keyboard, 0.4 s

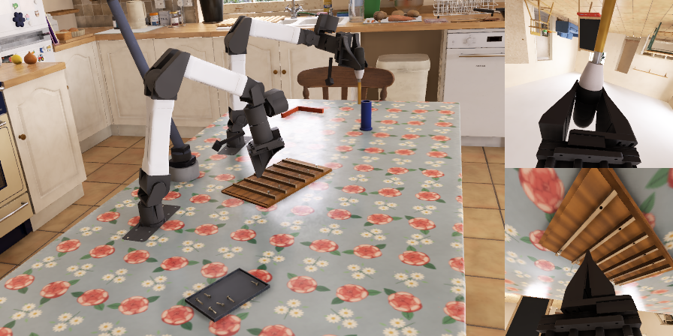R -26 573 1350, 22 97 -5, -18 9 98, 0. L 345 365 1734, 67 17 -72, 73 -2 68, 36. Camera 1389, -3 38 92, 100 7 0

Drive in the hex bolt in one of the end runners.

R> d9 r1 w9 k4 q15 l3 L> a55 f18 s67 e12 j1 x3
